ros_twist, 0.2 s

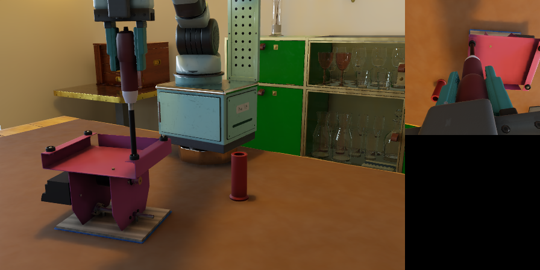R 535 200 353, 0 0 -100, 51 -86 0, 36. Camera 1062 734 417, -79 -56 -26, -57 82 -2

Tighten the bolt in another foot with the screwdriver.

twist: {linear: {x: -0.001, y: -0.004, z: -0.002}, angular: {x: 0.00, y: 0.00, z: 0.00}}
gripper: {position: 0.027}
